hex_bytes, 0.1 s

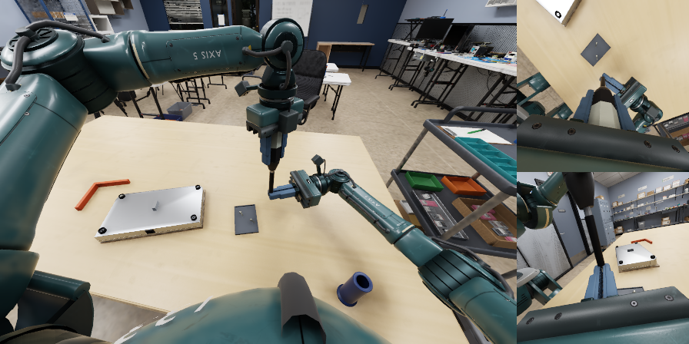R 41 369 329, -97 0 -25, -25 0 97, 4. L 34 234 328, 1 100 -1, 79 0 62, 33. Base. Head 10 41. Camera 522, 0 66 76, 100 0 0

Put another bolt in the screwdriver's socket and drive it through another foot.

800800800800800800F4A800800800800800800FFF800800800800800
